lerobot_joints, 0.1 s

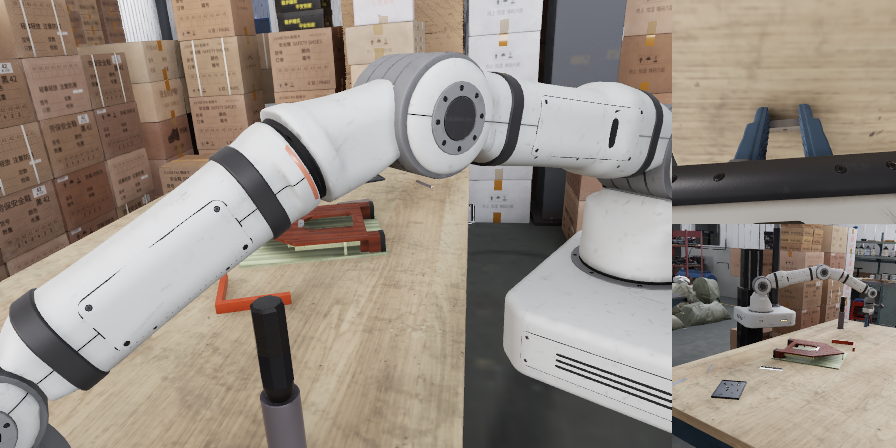R joints -75 70 45 0 65 42, 248 714 16, -1 0 -100, 55 -83 0, 28. Torso joints 455. Base. Camera -86 729 427, 67 -66 -34, -72 -69 -8
{"j1.pos": -75.3, "j2.pos": 70.3, "j3.pos": 45.1, "j4.pos": 0.1, "j5.pos": 64.7, "j6.pos": 41.7, "grip.pos": 26, "t1.pos": 455.0, "forward.pos": 0.0, "left.pos": 0.0, "turn_left.pos": 0.0}

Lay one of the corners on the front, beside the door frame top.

{"j1.pos": -75.2, "j2.pos": 68.2, "j3.pos": 45.8, "j4.pos": 0.0, "j5.pos": 66.0, "j6.pos": 41.6, "grip.pos": 24, "t1.pos": 455.0, "forward.pos": 0.0, "left.pos": 0.0, "turn_left.pos": 0.0}
